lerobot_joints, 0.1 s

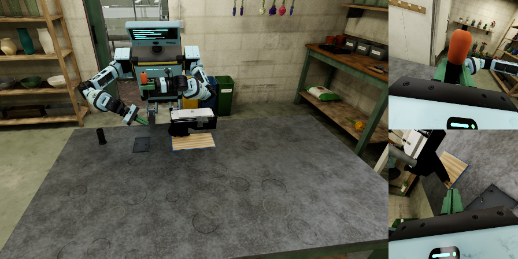R joints 99 42 -75 91 -64 49 -19, 578 -82 902, 11 82 -56, 80 -41 -44, 2. L joints 93 14 -41 84 -71 48 -42, 592 -70 1138, 10 -100 0, -100 -10 0, 29. Torso joints 374. Base. Camera 1752 76 1593, -84 9 -54, 11 99 0
{"right_j1.pos": 99.2, "right_j2.pos": 42.3, "right_j3.pos": -74.9, "right_j4.pos": 90.8, "right_j5.pos": -64.5, "right_j6.pos": 48.9, "right_j7.pos": -19.4, "right_grip.pos": 2, "left_j1.pos": 93.5, "left_j2.pos": 14.5, "left_j3.pos": -41.3, "left_j4.pos": 84.1, "left_j5.pos": -71.5, "left_j6.pos": 48.3, "left_j7.pos": -42.5, "left_grip.pos": 26, "t1.pos": 373.5, "forward.pos": 0.0, "left.pos": 0.0, "turn_left.pos": 0.0}

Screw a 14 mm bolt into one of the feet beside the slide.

{"right_j1.pos": 92.9, "right_j2.pos": 41.9, "right_j3.pos": -67.2, "right_j4.pos": 90.2, "right_j5.pos": -59.7, "right_j6.pos": 47.1, "right_j7.pos": -38.7, "right_grip.pos": 0, "left_j1.pos": 93.4, "left_j2.pos": 14.4, "left_j3.pos": -41.4, "left_j4.pos": 84.1, "left_j5.pos": -71.5, "left_j6.pos": 48.2, "left_j7.pos": -42.4, "left_grip.pos": 0, "t1.pos": 373.6, "forward.pos": -0.1, "left.pos": -0.2, "turn_left.pos": 0.0}
